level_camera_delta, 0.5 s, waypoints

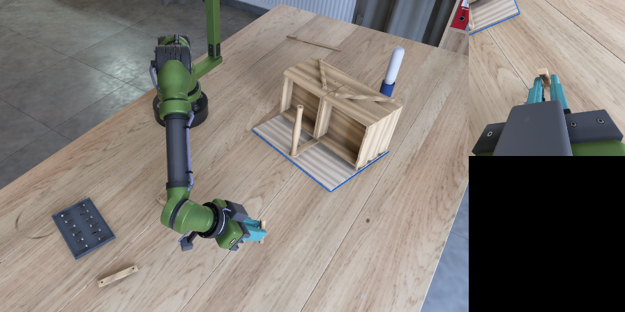R 52 720 516, 67 67 32, 42 0 -91, 15. Camera 1533, 0 69 72, 100 -1 0

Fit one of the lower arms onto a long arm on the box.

R500496501500500500494
